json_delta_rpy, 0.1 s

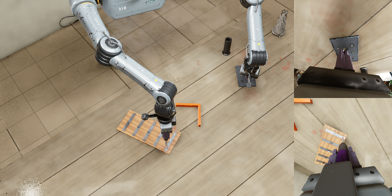R 596 -36 174, 0 0 -100, 98 -18 0, 34. L 344 520 54, -29 24 -93, -62 -78 -1, 2. Base. Camera 1356 -250 1563, -57 11 -81, 28 96 -7

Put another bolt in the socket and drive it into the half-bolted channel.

{"right": {"grip": 0.00}, "left": {"position": {"x": 4.4, "y": -17.2, "z": 3.5}, "rotation": {"roll": -0.6, "pitch": -2.4, "yaw": 0.7}, "grip": 0.00}}
